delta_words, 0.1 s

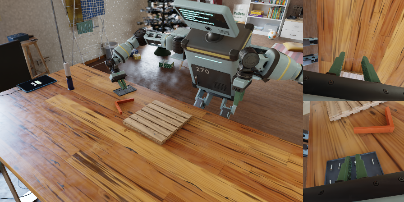R -187 780 1437, 51 57 -64, -78 -1 -63, 12. L 403 551 899, 0 100 1, -63 1 -78, 41. Base. Camera 818, 0 53 85, 100 -1 0

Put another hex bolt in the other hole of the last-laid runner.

R down 10 ccw 2 close 2 L right 0 tipaway 0 B500500500
